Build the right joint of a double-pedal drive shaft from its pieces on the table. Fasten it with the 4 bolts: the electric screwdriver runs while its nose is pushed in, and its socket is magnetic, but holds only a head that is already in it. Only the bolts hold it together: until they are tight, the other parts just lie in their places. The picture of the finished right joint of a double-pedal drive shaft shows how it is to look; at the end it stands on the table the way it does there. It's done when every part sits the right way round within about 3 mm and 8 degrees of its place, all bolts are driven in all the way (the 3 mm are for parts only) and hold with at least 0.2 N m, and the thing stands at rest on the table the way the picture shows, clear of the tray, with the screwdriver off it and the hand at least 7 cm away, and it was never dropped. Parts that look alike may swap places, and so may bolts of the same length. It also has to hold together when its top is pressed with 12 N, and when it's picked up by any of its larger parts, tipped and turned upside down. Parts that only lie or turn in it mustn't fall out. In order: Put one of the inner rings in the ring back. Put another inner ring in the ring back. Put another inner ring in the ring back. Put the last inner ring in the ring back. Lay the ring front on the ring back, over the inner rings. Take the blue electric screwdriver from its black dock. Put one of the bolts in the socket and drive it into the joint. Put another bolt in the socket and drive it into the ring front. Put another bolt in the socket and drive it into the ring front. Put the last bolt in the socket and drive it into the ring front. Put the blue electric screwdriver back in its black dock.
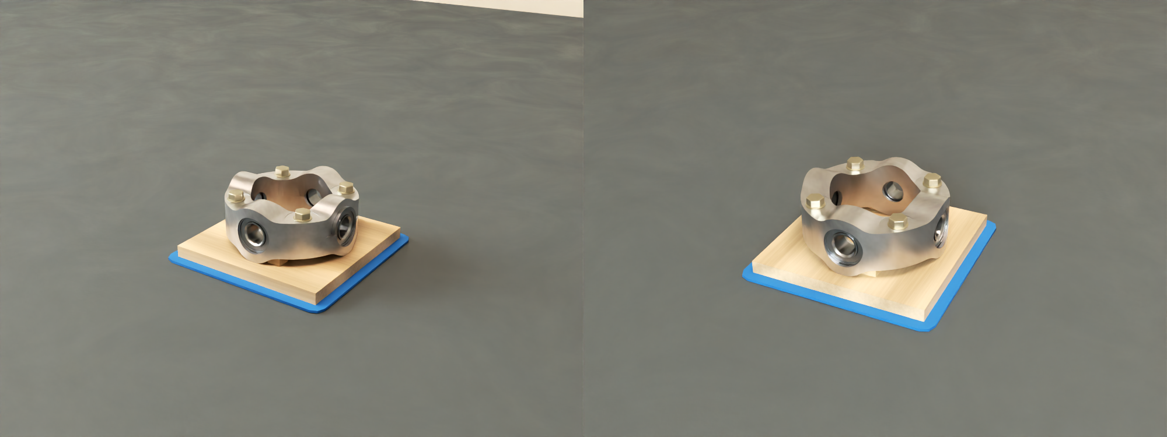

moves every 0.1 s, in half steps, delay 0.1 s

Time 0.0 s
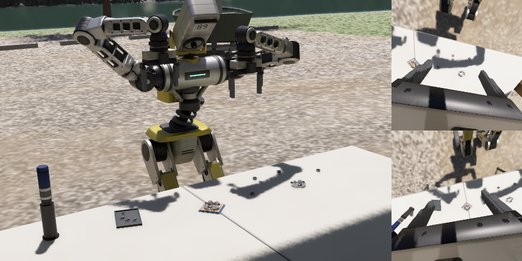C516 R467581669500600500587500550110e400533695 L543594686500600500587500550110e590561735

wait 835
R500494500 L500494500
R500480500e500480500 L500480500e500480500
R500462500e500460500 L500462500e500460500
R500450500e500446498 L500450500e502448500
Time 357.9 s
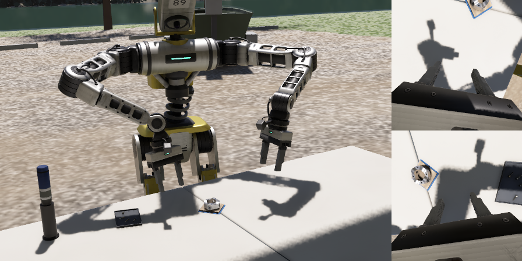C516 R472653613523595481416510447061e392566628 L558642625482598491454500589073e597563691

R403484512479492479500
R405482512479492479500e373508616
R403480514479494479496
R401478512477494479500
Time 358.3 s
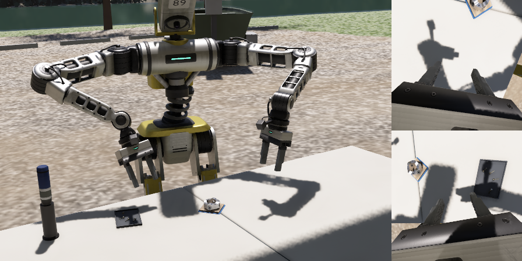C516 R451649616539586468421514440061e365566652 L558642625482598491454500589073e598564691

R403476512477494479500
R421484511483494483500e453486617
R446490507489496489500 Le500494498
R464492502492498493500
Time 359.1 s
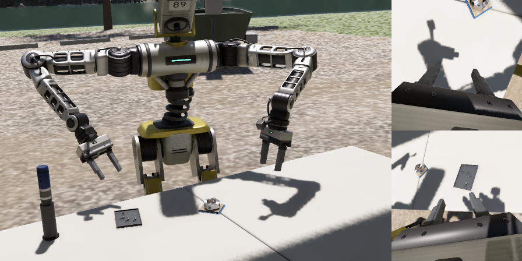C516 R424642620557568454428515433060e353557682 L558642625482598490454500589073e597563691

R474496502494498496495e507460484
R480496501496498496500
R480498501496500496500
R480496501496500494500
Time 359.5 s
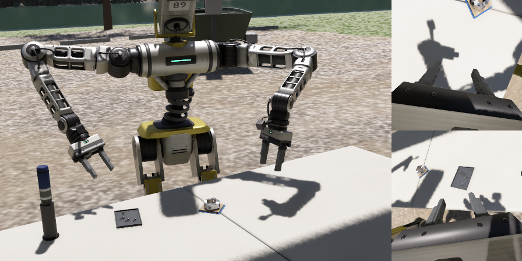C516 R420641620559565452429514431055e354550679 L558642625482598491454500589073e597563691

R480496503496498494500
R480498505496498496500
R478498503496498496500
R478496503496498494503
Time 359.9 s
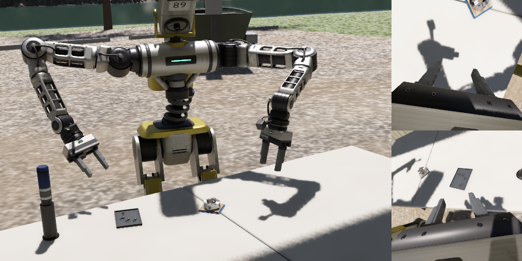C516 R416641621562561451430514430055e355547679 L558642625482598490454500589073e597563691

R466494496489498491500
R443490484483496485496
R430490464479496481500
R434492444475498482500
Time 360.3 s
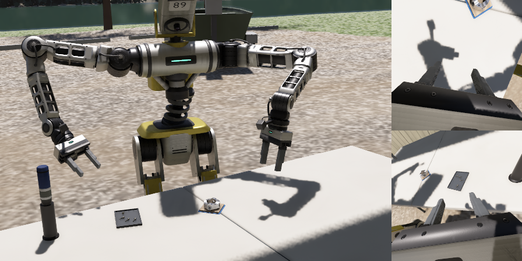C516 R404639617569548446434513426054e355548677 L558642625482598490454500589073e597563691

R443496423475498482500
R446496409473498482500
R450494405473500482500
R452492407473500482500
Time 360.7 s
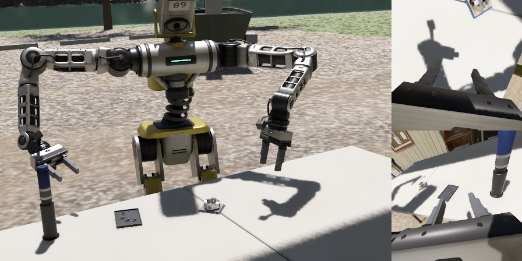C516 R393638602575530441436508423054e356562670 L558642625482598490454500589073e597563691

R456492411475500482500
R461494414479502485500
R467496420481502487500
R476496429483502489500
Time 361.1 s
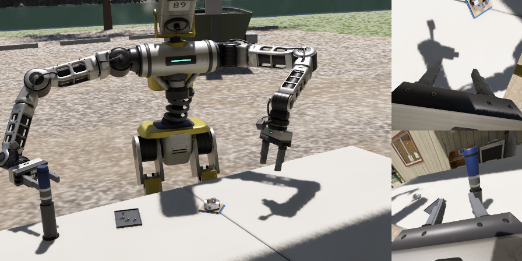C516 R384636584578510438437503422054e363580661 L557642625482598490454500589073e597563691

R486498443487502491500
R498498462492502495500
R505498478
hold
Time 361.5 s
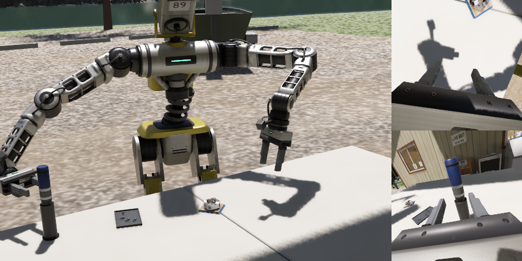C516 R382636573578501438438500422054e371591654 L558642625482598490454500589073e597563691

hold
hold
hold
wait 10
R504500498
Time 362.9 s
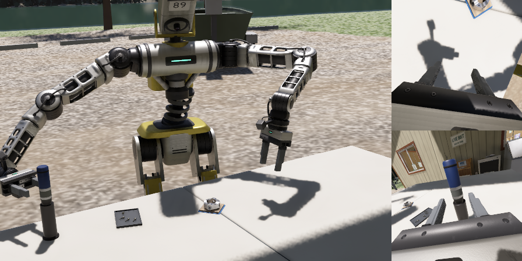C516 R382636573578501437437500422054e371591654 L557642625482598490454500589073e597563691

R506500494
R511498491
R515498487
R521500483
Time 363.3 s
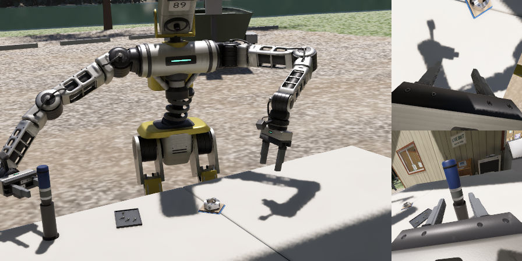C516 R384635571578501437437500422054e371591653 L558642625482598490454500589073e597563691

R529502480
R531502478
R527500476
R521500479
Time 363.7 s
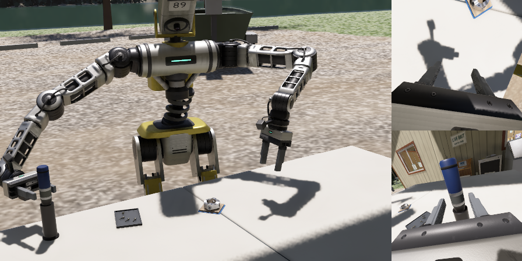C516 R390636566578501437437500422054e373591651 L558642625482598490454500589073e597563691

R519500485
R513500491
R508500496
hold
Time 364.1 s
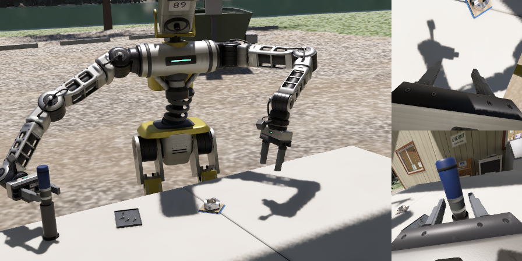C516 R393636564578501437437500422054e374591650 L558642625482598490454500589073e597563691

hold
R500500500500500500460
R500500500500500500460
R500500500500500500460
R500500500500500500490
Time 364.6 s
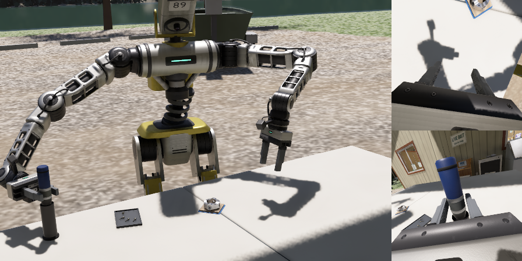C516 R393636564578501437437500422033e374591650 L558642625482598490454500589073e597563691

R500500500500500500490
R500500500500500500490
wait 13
R500498500 L498496500500500500503
R500488500 L492488499500502498500
R500472502 L482472495500506498493
R500450502 L467454490500510496500
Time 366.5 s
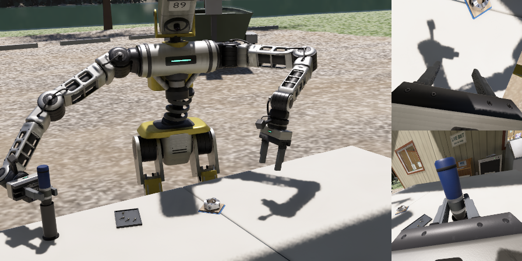C516 R394634564578501437437500422033e372589651 L556640625483598491455500589076e597562690

R502436502 L453440487502514494495
R502424502 L441428482501518492500
R500416502 L437422480501520492497
R500414502 L437422480501520492500
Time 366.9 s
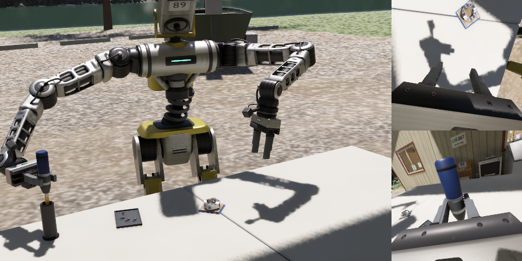C516 R394618564577501437437500423033e364577657 L544624621487599493467502594061e592555682

R506422504 L437424480501520492497e455454455
R522436507 L434424476501520492500
R543452515500496498500 L432424472501520492500
R566470524500490498500 L430426472501520492500
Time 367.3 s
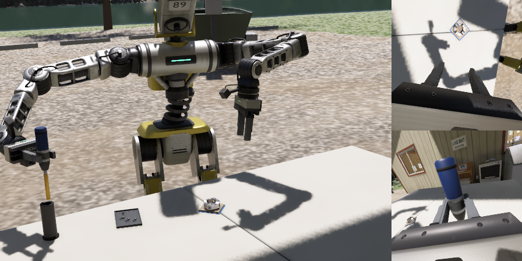C516 R399604566578501437437500422033e360568662 L530608616492600496482502598058e580546672

R582484531500486500500 L428430472502518494497
R593492538498478500500 L426434477504518494507
R599494542498472500500 L427438479504520494500
R601494542500468500500 L430446474502518494500
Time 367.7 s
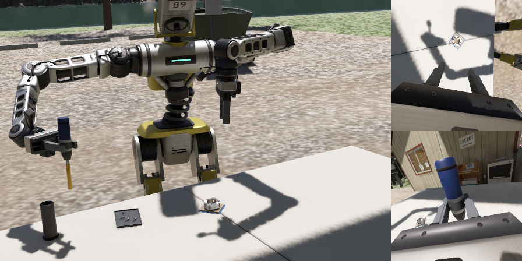C516 R418602573587501450450499413033e359567663 L514593610497600499496501600055e564539664

R597492540500466500500 L436458474502514494500
R593490538500468498500 L449478479500510496500
R590492536500470498500 L459492487500506498500
R593498538500468500500 L471500490
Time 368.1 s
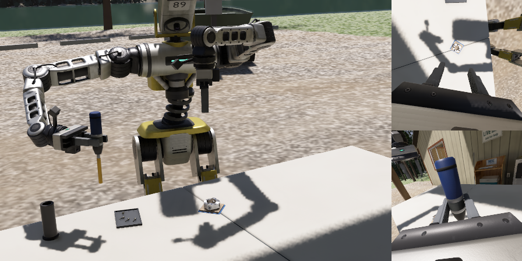C516 R436601580595500469469500405033e362570658 L503587606500600500504500600055e550537659

R593508540500468500500 L482506493
R593516538500468500500 L492506497
R593526540500466500500
R595528540500466500500
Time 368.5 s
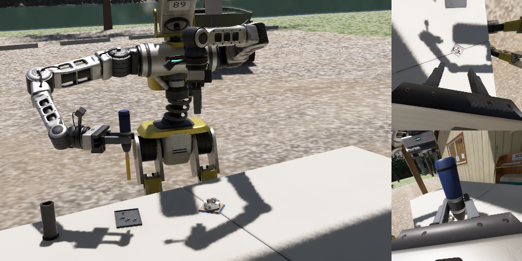C516 R459604590600500496496500400033e370571646 L499588605500600500504500600055e548538658

R595530542500468500500
R595528542500468500500e570502437
R593526540500470500500e580494437
R588520533500474500500e583490445 L500500500
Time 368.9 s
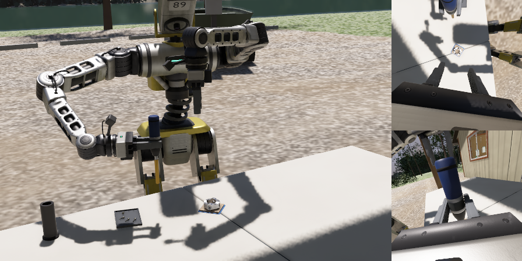C516 R477610597598500518518500402033e385572633 L499588605500600500504500600055e548538658

R584518529500480500500
R576514527500488500500e560504470
R566510526500494500500e549496477
R556506523
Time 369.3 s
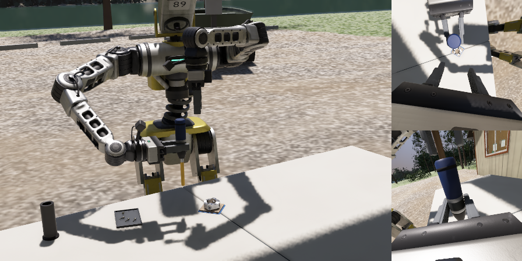C516 R494614604595500530530500405033e399571625 L500588605500600500504500600055e548538658

R549504517
R537502512
R522502507
R510500503
